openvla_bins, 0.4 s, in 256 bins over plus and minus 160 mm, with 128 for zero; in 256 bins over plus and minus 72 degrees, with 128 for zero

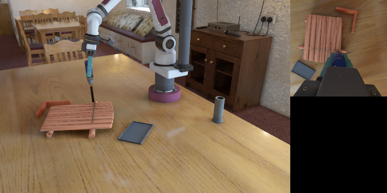R -253 -107 1131, -17 91 39, -14 -41 90, 30. Camera 550, -1 -91 -41

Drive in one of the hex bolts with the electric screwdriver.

132 131 124 128 128 128 65
